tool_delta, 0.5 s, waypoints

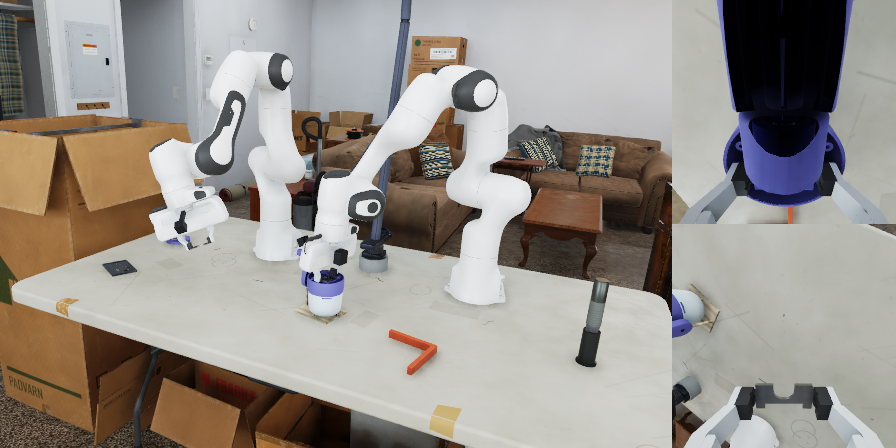R -359 474 1371, 35 93 -8, -94 35 -3, 49. L -4 540 1337, -6 100 4, 62 1 79, 54. Camera 662, 1 28 96, 100 -4 0

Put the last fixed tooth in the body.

R535394516516499567491 L504499440504510495500
